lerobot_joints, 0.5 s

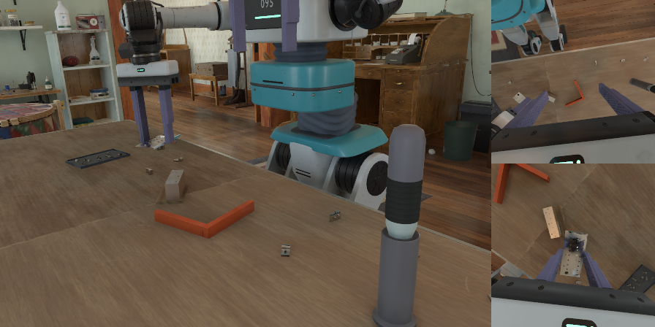R joints 90 15 -91 87 -89 88 38, 465 -19 106, -2 2 -100, 56 -83 -3, 53. L joints -26 131 48 114 129 -88 49, 364 249 302, 0 0 -100, 0 100 0, 128. Torso joints 309. Base. Camera 829 835 323, -55 -78 -30, -81 59 -5
{"right_j1.pos": 89.8, "right_j2.pos": 15.1, "right_j3.pos": -91.3, "right_j4.pos": 86.5, "right_j5.pos": -89.0, "right_j6.pos": 87.9, "right_j7.pos": 37.7, "right_grip.pos": 41, "left_j1.pos": -26.0, "left_j2.pos": 130.9, "left_j3.pos": 48.5, "left_j4.pos": 114.2, "left_j5.pos": 128.7, "left_j6.pos": -87.5, "left_j7.pos": 49.3, "left_grip.pos": 100, "t1.pos": 309.4, "forward.pos": 0.0, "left.pos": 0.0, "turn_left.pos": 0.0}

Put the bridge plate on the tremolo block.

{"right_j1.pos": 88.1, "right_j2.pos": -1.7, "right_j3.pos": -92.4, "right_j4.pos": 67.5, "right_j5.pos": -90.8, "right_j6.pos": 86.6, "right_j7.pos": 17.1, "right_grip.pos": 33, "left_j1.pos": -26.0, "left_j2.pos": 130.9, "left_j3.pos": 48.5, "left_j4.pos": 114.3, "left_j5.pos": 128.7, "left_j6.pos": -87.5, "left_j7.pos": 49.4, "left_grip.pos": 100, "t1.pos": 309.4, "forward.pos": -0.1, "left.pos": 0.0, "turn_left.pos": 0.0}
